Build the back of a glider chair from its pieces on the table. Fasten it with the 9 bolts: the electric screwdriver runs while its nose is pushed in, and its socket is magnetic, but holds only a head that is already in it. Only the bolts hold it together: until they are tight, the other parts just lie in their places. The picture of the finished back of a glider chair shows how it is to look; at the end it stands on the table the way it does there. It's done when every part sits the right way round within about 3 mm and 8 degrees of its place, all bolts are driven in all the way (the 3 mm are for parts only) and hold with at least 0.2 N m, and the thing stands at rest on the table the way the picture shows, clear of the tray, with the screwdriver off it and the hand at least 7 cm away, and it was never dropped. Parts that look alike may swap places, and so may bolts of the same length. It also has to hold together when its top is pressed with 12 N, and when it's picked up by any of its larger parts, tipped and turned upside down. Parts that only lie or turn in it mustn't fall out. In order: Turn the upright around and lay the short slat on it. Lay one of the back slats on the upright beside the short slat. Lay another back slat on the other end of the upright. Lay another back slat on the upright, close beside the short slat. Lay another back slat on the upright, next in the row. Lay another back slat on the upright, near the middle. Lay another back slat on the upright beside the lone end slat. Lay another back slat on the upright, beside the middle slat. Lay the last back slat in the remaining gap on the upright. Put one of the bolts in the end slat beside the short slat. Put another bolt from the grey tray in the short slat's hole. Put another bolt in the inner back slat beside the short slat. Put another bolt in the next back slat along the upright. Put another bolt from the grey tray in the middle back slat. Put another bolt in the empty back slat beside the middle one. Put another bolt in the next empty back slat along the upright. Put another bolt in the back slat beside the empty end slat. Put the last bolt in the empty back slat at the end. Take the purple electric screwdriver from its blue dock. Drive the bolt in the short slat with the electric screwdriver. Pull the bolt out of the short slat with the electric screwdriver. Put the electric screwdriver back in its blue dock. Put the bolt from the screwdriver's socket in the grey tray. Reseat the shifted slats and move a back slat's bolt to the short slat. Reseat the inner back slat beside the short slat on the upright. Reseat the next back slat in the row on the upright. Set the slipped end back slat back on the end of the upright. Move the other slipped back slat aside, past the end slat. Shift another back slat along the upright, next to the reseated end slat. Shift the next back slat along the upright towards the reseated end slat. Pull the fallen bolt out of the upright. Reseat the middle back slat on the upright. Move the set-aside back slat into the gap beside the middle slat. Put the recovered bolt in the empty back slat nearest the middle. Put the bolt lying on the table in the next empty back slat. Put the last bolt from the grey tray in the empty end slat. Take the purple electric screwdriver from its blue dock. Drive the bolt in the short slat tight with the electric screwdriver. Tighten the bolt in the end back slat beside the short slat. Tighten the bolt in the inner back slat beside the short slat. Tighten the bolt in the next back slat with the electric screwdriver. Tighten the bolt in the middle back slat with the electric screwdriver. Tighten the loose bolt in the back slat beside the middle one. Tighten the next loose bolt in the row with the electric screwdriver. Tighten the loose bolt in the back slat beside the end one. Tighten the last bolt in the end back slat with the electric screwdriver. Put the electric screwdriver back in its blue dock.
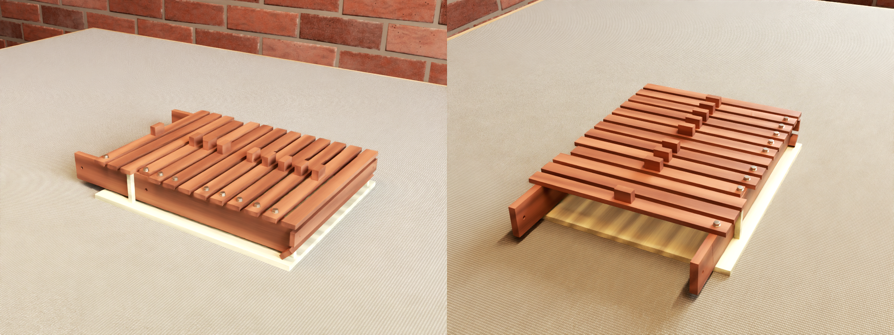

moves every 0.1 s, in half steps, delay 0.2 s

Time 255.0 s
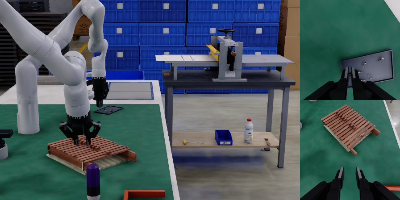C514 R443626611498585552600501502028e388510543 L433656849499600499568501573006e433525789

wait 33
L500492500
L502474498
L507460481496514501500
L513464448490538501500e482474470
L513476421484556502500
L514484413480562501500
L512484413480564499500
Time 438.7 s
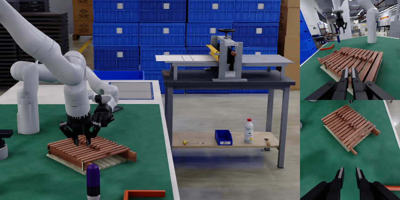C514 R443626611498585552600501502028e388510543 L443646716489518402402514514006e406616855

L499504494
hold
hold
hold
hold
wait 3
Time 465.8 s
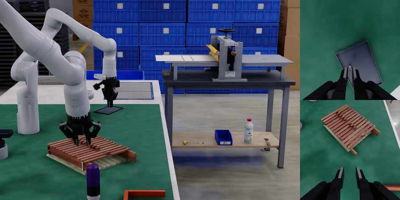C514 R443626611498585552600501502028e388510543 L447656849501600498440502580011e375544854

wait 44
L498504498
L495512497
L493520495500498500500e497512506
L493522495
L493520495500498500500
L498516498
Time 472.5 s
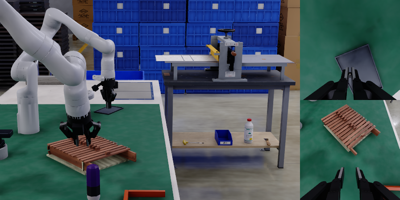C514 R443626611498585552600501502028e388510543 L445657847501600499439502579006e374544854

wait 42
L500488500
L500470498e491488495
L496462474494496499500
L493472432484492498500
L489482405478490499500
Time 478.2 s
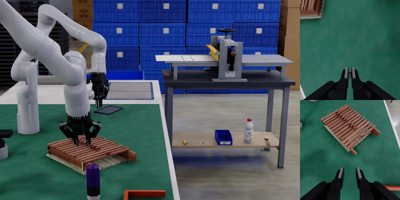C514 R443626611498585552600501502028e388510542 L437643795504591459424529558006e367539852

L489482392467486509500
L493484390465486511500
L495488392465484513500
L497492391462482517500
L497496389458482520500
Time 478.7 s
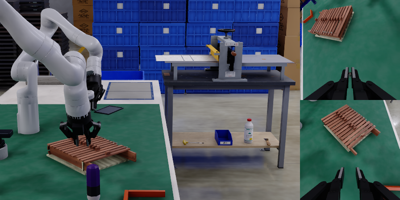C514 R443626611498585552600501502028e388510543 L433638766504578437415536538006e371545856

L501504391455482524500
L508512396450482529500
L515520407448482533500
L523526418449484537500
L523530430456488534500e530696496
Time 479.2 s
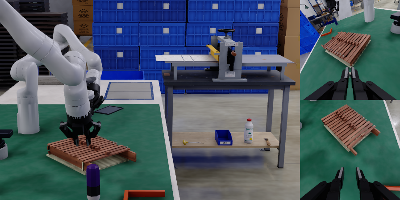C514 R443626611498585552600501502028e388510543 L433638740503553416405528514006e385570862

L516532441468492529500e516676484
L510528456480496517500e505624481
L504520471491498507500e506570485
L502512484
L499506490
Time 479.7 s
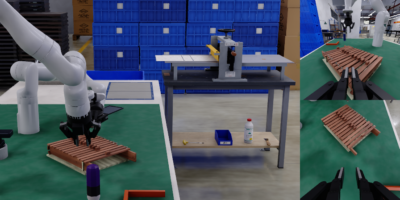C514 R443626611498585552600501502028e388510543 L438646720502518402400500498006e393615861

L497504496
hold
hold
hold
hold
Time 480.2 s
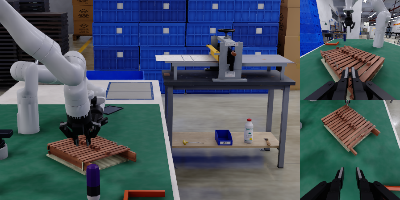C514 R443626611498585552600501502028e388510543 L438648718503517401400499497006e394619860

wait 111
L500502500
L496506503
L496510503
L498510502
L500508500
L500504500
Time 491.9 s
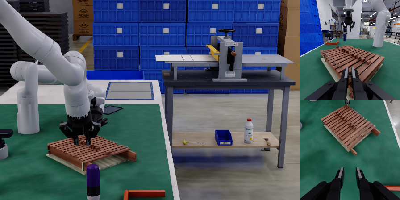C514 R443626611498585552600501502028e388510543 L437649718503517401400499497006e393620860

L500502500
L502502502
hold
hold
L498500500
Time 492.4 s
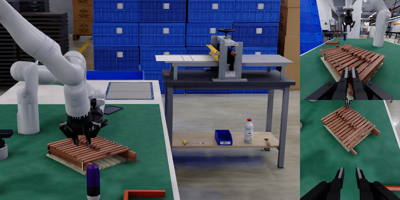C514 R443626611498585552600501502028e388510543 L437650718503517401400499497006e393621860

L496500501
hold
hold
L500500498
L499500496
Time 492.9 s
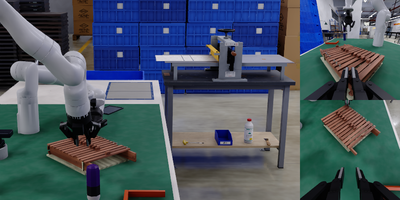C514 R443626611498585552600501502028e388510543 L437650718503517401400499497006e393621860

hold
L502500498
L502500500
hold
L500500502
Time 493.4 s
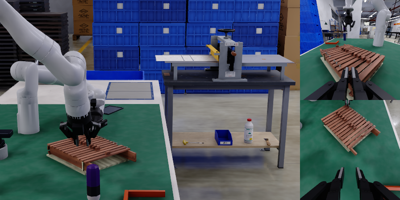C514 R443626611498585552600501502028e388510543 L437650718503517401400499497006e393621860

hold
L500502500
L500504500
hold
hold
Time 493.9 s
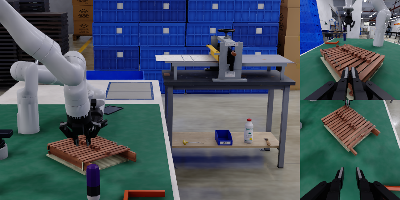C514 R443626611498585552600501502028e388510543 L437650718503517401400499497006e393621860

hold
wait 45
L502498498
hold
L502498498
L504500497
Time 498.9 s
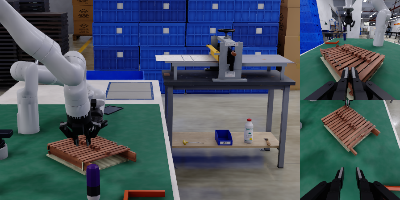C514 R443626611498585552600501502028e388510543 L437651718503517401400499497006e393621860

hold
L502502498
L500502498
hold
L500502500
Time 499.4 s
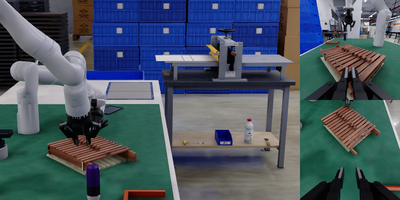C514 R443626611498585552600501502028e388510543 L438651717503517401400499497006e394621859

L500504500
hold
hold
hold
hold
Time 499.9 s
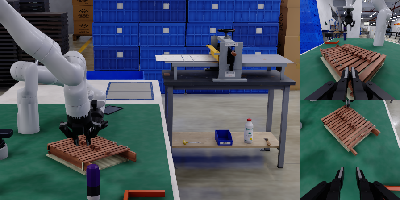C514 R443626611498585552600501502028e388510543 L438651717503517401400499497006e394622859

hold
hold
hold
hold
hold
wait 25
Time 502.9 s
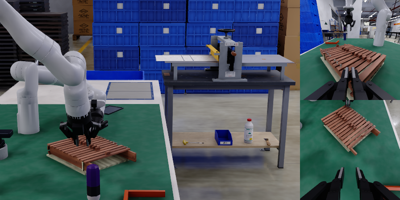C514 R443626611498585552600501502028e388510543 L438651717503517401400499497006e394622859

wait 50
L500500500500500500504
hold
hold
hold
R500490500 L499492506
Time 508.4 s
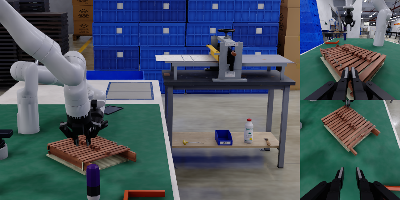C514 R443626611498585552600501502028e388510543 L438651717503517401400499497011e394622859

R502472498 L499480522
R505454489496504501532 L497484525511504494500
R507442475492512501500 L488512504534510485500
R512436458488520502500 L483536482549518477500
R515434435486524502500 L488540484552522470500
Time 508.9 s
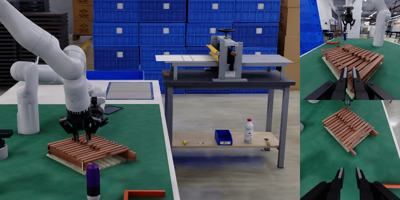C514 R444622611498586552600501502028e384507545 L438649720503518402400499497011e393616861

R518440423484526502500 L496544486551526463500
R516452413484526504500 L504548487547528457500
R497508510502496500500 L500500500498498502500
L506500503484488516500
L502502502493494505500
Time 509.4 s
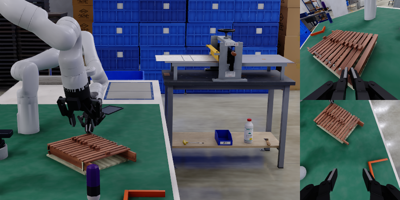C514 R447604594507592539598501479060e370498560 L434650718495558419406525524010e416569848

R503498494
R500500502 L502502502
hold
R500500500 L502504500
hold
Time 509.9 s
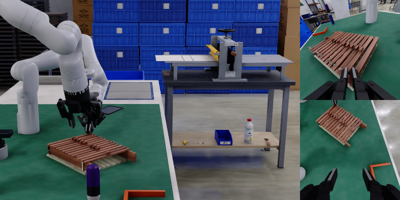C514 R446608599505590543599501486060e372499557 L434650718496552415403520517010e412577853

R500500500
hold
hold
hold
hold
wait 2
